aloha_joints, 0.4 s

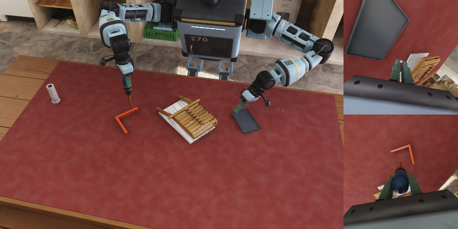R joints 144 45 -107 82 -72 94 -94, 566 -313 294, 0 0 -100, -77 -64 0, 36. L joints 95 70 -90 128 -110 40 -67, 439 201 78, 31 -53 -79, 71 -43 56, 6. Torso joints 396. Base. Camera 1561 153 1241, -65 -17 -74, -22 97 -3
[1.659, 1.221, -1.565, 2.227, -1.918, 0.704, -1.172, 0.05, 2.506, 0.781, -1.872, 1.436, -1.262, 1.640, -1.644, 0.33, 0.396, 0.000, 0.000, 0.000]

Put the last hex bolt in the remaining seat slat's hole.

[1.741, 1.134, -1.606, 2.259, -2.081, 0.772, -1.465, 0.00, 2.505, 0.782, -1.871, 1.436, -1.261, 1.640, -1.645, 0.24, 0.397, 0.000, 0.000, 0.000]
